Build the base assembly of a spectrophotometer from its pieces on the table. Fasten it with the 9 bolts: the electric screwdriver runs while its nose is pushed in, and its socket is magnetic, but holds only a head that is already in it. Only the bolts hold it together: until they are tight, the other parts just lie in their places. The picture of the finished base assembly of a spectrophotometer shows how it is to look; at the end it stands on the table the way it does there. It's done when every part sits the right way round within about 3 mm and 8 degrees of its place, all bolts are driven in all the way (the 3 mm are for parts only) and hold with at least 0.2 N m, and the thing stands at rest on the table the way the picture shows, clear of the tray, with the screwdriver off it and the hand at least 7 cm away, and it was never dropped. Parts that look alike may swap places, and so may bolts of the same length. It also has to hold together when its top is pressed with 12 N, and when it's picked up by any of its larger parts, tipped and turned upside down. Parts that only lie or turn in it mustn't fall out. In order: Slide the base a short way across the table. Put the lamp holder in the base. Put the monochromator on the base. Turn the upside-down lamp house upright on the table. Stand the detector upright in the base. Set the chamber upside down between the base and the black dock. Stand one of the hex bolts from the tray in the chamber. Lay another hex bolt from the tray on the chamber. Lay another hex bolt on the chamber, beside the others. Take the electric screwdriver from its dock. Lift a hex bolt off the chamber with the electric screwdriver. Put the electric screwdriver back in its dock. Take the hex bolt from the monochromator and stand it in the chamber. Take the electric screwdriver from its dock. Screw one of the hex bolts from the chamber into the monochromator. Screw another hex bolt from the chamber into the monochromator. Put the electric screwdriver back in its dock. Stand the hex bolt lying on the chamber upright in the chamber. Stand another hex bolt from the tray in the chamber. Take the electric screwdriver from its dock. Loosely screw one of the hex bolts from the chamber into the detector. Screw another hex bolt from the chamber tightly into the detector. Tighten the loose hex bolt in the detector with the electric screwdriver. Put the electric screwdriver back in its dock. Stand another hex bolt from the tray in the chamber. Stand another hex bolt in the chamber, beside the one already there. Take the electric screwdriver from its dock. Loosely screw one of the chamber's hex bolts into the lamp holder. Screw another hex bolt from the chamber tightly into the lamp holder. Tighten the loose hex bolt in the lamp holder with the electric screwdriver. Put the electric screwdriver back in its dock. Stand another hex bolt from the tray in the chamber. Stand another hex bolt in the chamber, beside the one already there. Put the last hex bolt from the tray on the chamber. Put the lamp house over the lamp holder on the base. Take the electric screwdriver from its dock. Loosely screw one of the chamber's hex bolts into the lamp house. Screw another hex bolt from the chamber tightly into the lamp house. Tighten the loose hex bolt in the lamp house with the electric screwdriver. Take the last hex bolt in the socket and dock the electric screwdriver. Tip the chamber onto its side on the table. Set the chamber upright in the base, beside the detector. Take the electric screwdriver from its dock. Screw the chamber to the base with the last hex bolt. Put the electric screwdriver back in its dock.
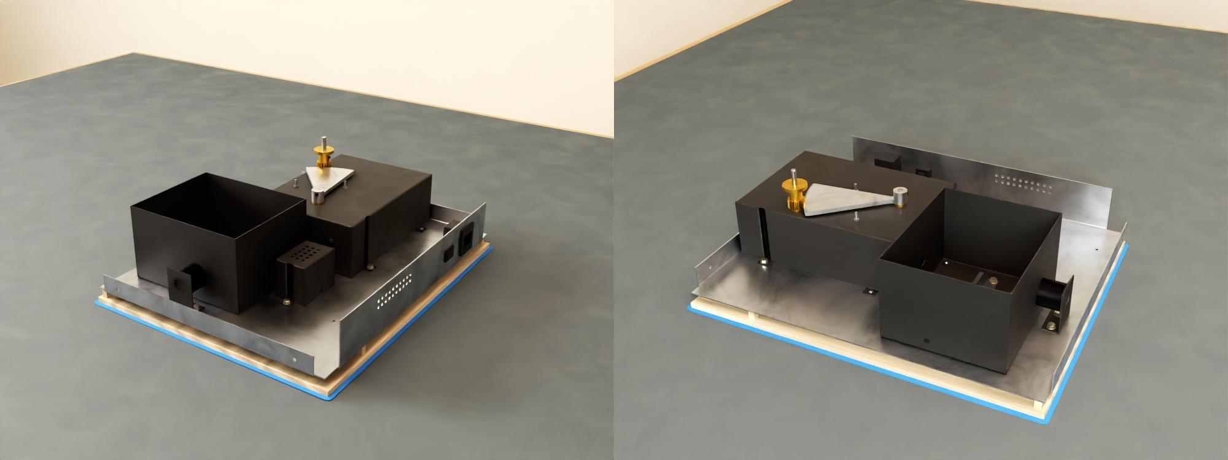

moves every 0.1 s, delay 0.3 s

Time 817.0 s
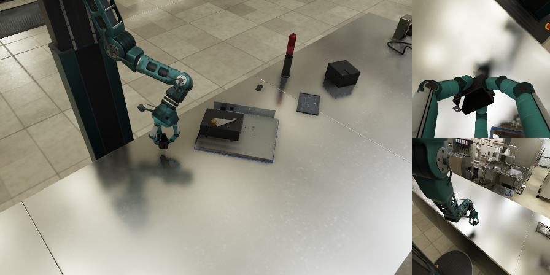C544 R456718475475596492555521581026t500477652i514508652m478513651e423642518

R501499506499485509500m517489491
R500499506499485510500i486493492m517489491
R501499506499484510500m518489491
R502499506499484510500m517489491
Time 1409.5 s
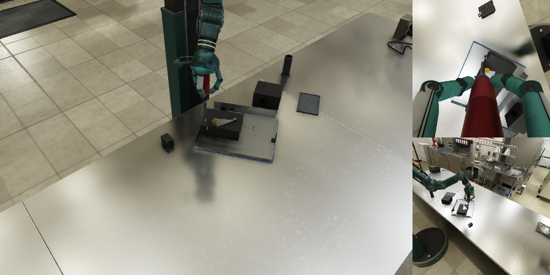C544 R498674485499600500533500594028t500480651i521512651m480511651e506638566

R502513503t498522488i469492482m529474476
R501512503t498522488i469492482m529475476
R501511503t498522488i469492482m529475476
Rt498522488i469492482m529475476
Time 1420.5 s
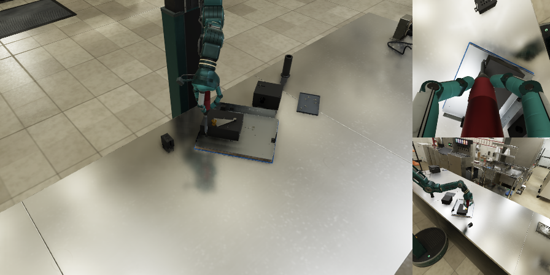C544 R499689488498600499533501594028t500480651i521512652m480511651e507641570

Rt498522488i468493483m529475477
Rt498522488i468493483m529475477
Rt498522488i468493483m529475476
Rt498522488i468493483m529475476
Rt498522488i468493483m529475476
Rt498522488i468493483m529475477
Rt498522488i468493483m529475477
Rt498522488i468493483m529475476
Rt498522488i468493483m529475476
R500499500t498522488i468493483m529475476
R501502500t498522488i468493483m529475477
R502506499499500499500t498522488i468493483m529475477
R502507500t498522488i468493483m529475476
R500505501t498522488i468493483m529475476
R500503502t498522488i468493483m529475476
R500502502t498522488i468493483m529475477
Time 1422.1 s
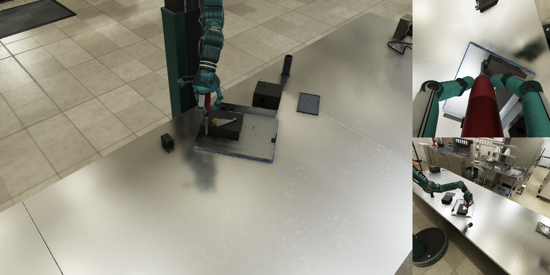C544 R499691487499600498533502594028t500480651i521512652m480511651e507641571

R500501502t498522488i468493483m529475477
R500500501t498522488i468493483m529475476
Rt498522488i468493483m529475476
Rt498522488i468493483m529475476
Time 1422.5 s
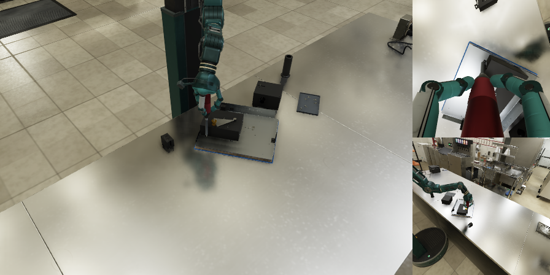C544 R499692488499600498533502594028t500480651i521512652m480511651e507642571

Rt498522488i468493483m529475477
Rt498522488i468493483m529475477
Rt498522488i468493483m529475477
Rt498522488i468493483m529475476
Rt498522488i468493483m529475476
R500500500t498522488i468493483m529475477
R500502500t498522488i468493483m529475477
R500502500t498522488i468493483m529475477
R500501500t498522488i468493483m529475476
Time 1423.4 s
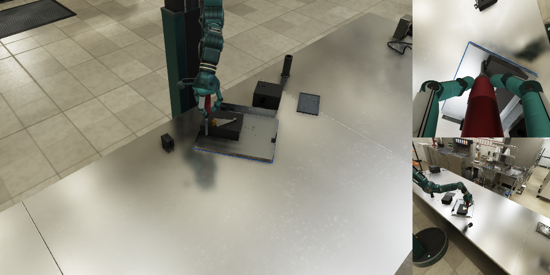C544 R499693488499600498533502594028t500480651i521512652m480511651e507642571

Rt498522488i468493483m529475477
Rt498522488i468493483m529475477
Rt498522488i468493483m529475477
Rt498522488i468493483m529475477
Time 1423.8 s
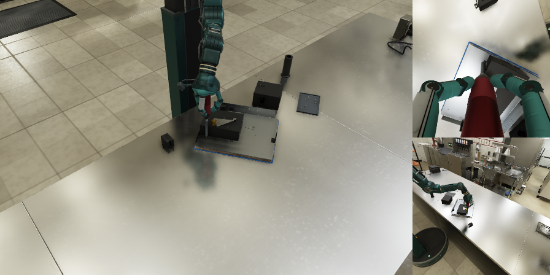C544 R499694488499600498533502594028t500480651i521512652m480511651e507641571

Rt498522488i468493483m529475477
Rt498522488i468493483m529475477
Rt498522488i468493483m529475477
Rt498522488i468493483m529475477
Rt498522488i468493483m529475477
Rt498522488i468493483m529475477
Rt498522488i468493483m529475477
Rt498522488i468493483m529475477
Rt498522488i468493483m529475477
Rt498522488i468493483m529475477
Rt498522488i468493483m529475477
Rt498522488i468493483m529475477
Rt498522488i468493483m529475477
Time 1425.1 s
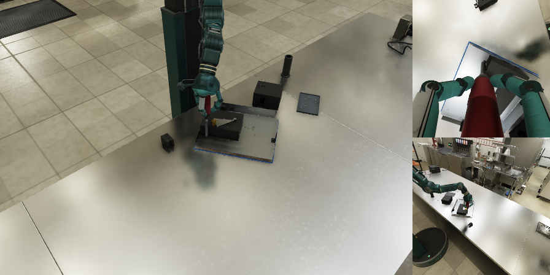C544 R499694488499600498533502594028t500480651i521512652m480511651e507641571

Rt498522488i468493483m529475477
Rt498522488i468493483m529475477
Rt498522488i468493483m529475477
Rt498522488i468493483m529475477
Rt498522488i468494483m529475477
R500499500t498522488i468494483m529475477
R500497499t498522488i468494483m529475477
R499497501t498522488i468494483m529475477
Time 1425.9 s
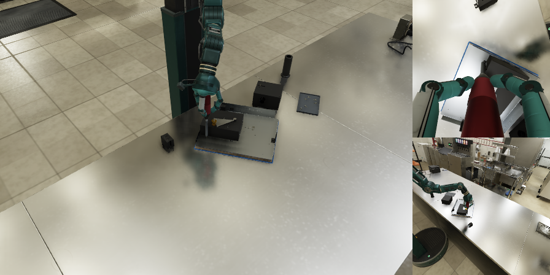C544 R499694488499600498533502594028t500480651i521512652m480511651e507642571

R498498503t498522488i468494483m529475476
R498499504t498522488i468494483m529475477
Rt498522488i468494483m529475477
Rt498522488i468494483m529475477
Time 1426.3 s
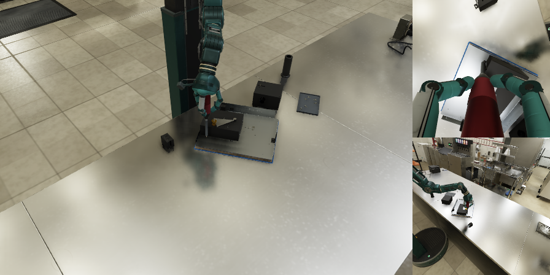C544 R499693488499600498533502594028t500480651i521512652m480511651e507642572

Rt498522488i468494483m529475477
Rt498522488i468494483m529475477
Rt498522488i468494483m529475477
Rt498522488i468494483m529475477
Rt498522488i468494483m529475477
R500500501t498522488i468494483m529475477
R501501501t498522488i468494483m529475477
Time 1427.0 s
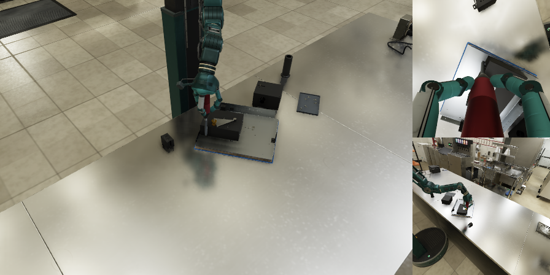C544 R499693489499600498533502594028t500480651i521512652m480511651e507642572

R500501501t498522488i468494483m529475477
R500501500t498522488i468494483m529475477
Rt498522488i468494483m529475477
Rt498522488i468494483m529475477
Rt498522488i468494483m529475477
Rt498522488i468494483m529475477
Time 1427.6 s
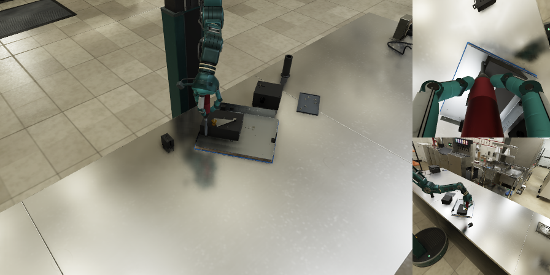C544 R499694489499600498533502594028t500480651i521512651m480511651e507642572

Rt498522488i468494483m529475477
Rt498522488i468494483m529475477
Rt498522488i468494483m529475477
R500500500t498522488i468494483m529475477
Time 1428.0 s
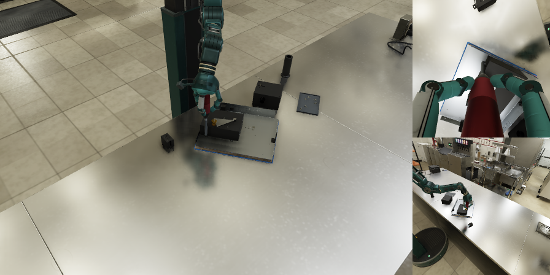C544 R499694489499600498533502594028t500480651i521512651m480511651e507642572

R500498499t498521488i468494483m529475477
R500497499t498522488i468494483m529475477
R500497500t498522488i468494483m529475477
Rt498521488i468494483m529475477
Rt498521488i468494483m529475477
Rt498521488i468494483m529475477
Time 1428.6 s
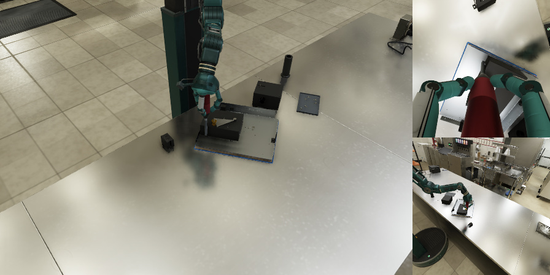C544 R499693489499600498533502594028t500480651i521512652m480511651e507642572

Rt498521488i468494483m529475477
R500499500t498521489i468494483m529475477
Rt498521489i468494483m529475477
Rt498521489i468494483m529475477
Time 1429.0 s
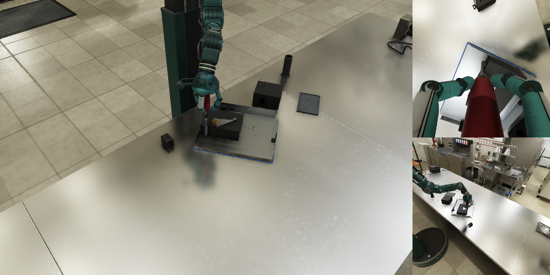C544 R499693489499600498533502594028t500480651i521512652m480511651e507642572

Rt498521488i468494483m529475477
R500499501t498521488i468494483m529475477
R500501501t498521489i468494483m529475477
R500502502t498521489i468494483m529475477
R500501501t498521488i468494483m529475477
Rt498521488i468494483m529476477
Rt498521488i468494483m529476477
Rt498521489i468494483m529476478
